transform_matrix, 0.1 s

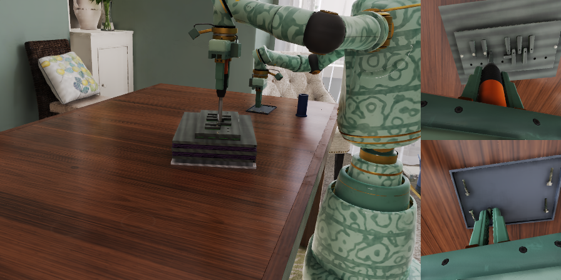R 501 -190 15, 0 0 -100, -6 100 0, 9. L 458 433 203, 0 0 -100, 0 -100 0, 30. Base. Camera 107 1447 391, 33 -89 -31, -93 -36 4
right matrix: -0.998 -0.063 0.002 0.501 -0.063 0.998 -0.002 -0.190 -0.001 -0.002 -1.000 0.015; gripper: 0.009
left matrix: 1.000 -0.001 -0.003 0.458 -0.001 -1.000 0.003 0.433 -0.003 -0.003 -1.000 0.203; gripper: 0.030
base: 0.000 0.000 0.000

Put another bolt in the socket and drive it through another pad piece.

right matrix: -0.998 -0.063 0.001 0.501 -0.063 0.998 -0.003 -0.190 -0.001 -0.003 -1.000 0.015
left matrix: 1.000 0.000 -0.003 0.458 0.000 -1.000 0.004 0.433 -0.003 -0.004 -1.000 0.199; gripper: 0.000
